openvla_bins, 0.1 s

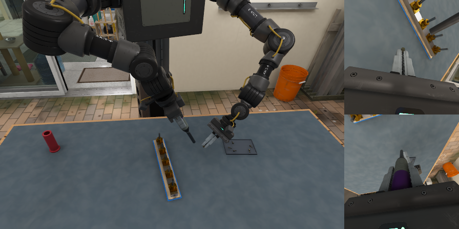R 32 25 773, 39 59 70, -26 -66 70, 31. L 147 134 927, -65 71 26, -70 -70 16, 3. Camera 777, 1 -77 -64

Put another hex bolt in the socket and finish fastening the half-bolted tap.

128 128 128 128 128 128 1 124 128 125 110 141 135 0
